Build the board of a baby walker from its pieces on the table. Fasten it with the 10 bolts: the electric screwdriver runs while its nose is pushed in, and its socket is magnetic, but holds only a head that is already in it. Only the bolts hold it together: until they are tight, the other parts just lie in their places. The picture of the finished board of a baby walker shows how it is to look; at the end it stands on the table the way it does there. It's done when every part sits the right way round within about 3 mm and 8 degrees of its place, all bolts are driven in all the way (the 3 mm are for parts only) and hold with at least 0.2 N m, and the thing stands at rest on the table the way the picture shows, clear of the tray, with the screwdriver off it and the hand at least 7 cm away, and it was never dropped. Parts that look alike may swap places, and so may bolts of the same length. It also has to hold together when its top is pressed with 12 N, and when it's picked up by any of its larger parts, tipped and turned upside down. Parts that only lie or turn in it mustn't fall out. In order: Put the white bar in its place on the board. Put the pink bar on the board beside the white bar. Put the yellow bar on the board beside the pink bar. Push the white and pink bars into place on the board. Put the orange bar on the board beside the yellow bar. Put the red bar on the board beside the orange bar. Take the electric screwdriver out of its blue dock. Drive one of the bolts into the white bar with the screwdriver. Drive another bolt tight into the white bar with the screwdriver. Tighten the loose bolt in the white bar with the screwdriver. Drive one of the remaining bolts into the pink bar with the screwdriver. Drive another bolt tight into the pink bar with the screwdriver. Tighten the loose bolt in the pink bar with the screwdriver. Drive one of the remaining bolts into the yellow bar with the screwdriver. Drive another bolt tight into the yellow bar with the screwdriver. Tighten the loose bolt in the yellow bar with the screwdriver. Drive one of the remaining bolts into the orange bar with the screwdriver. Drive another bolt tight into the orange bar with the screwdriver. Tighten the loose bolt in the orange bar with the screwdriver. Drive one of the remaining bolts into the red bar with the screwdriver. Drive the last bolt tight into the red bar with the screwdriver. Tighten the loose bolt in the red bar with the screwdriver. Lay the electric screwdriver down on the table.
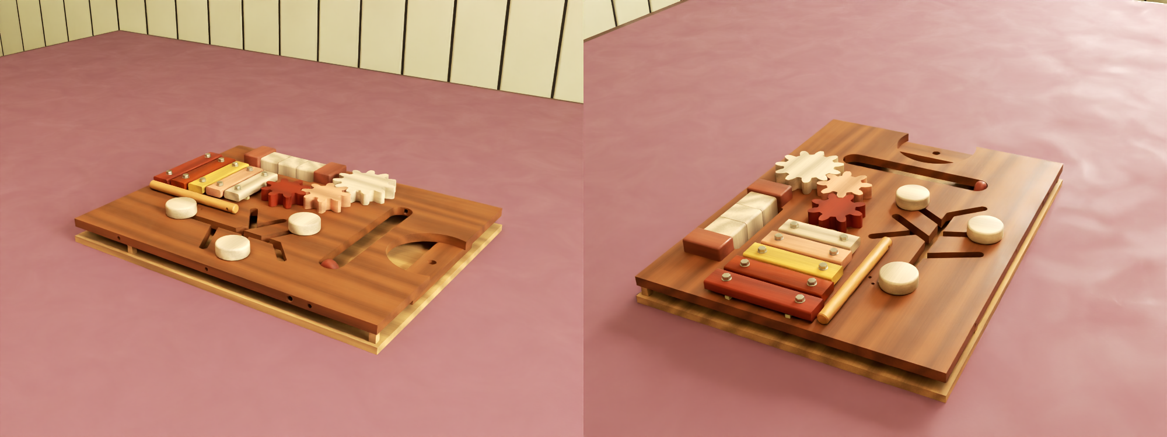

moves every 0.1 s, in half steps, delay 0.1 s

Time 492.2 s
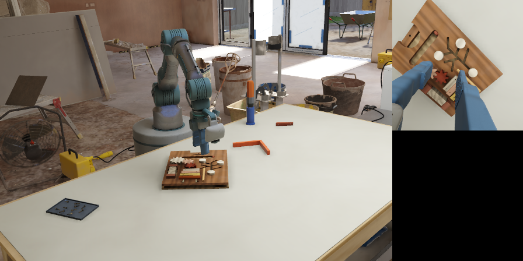C519 R504648625504599512547508412053e477550704

R548494572501464494500
R549494573501464494500
R548496574500462493500
R549498572501462493500
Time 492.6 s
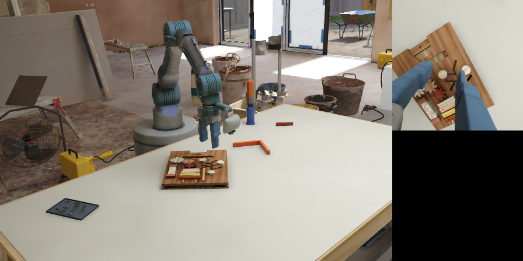C519 R515647640505599513570506429053e480544713

R546498573501462493500
R547498573502462493500
R547498575501464492500
R548496574502464492500
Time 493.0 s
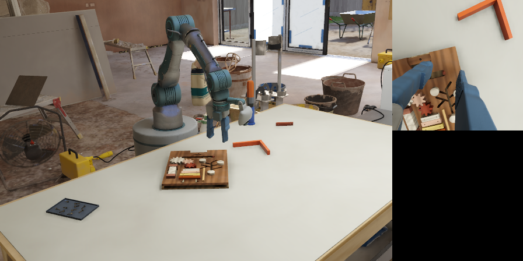C519 R525647656506599514587502451053e483539722

R547496572502462492500
R548496573501462493500
R547496574502464493500
R549496573502464493500
